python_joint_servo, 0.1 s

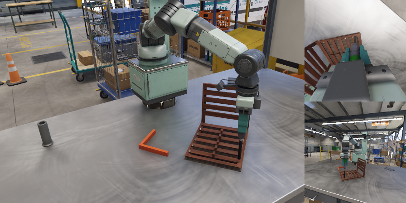R joints 18 65 41 63 -41 65 -17, 630 -24 173, 1 1 -100, 62 -78 0, 30. Camera 1164 -625 656, -80 40 -44, 47 88 -6
arm.servo_j([0.321, 1.141, 0.716, 1.095, -0.713, 1.128, -0.293])
arm.gripper.move(0.030)

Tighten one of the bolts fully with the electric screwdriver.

arm.servo_j([0.322, 1.135, 0.716, 1.107, -0.712, 1.124, -0.287])
arm.gripper.move(0.000)
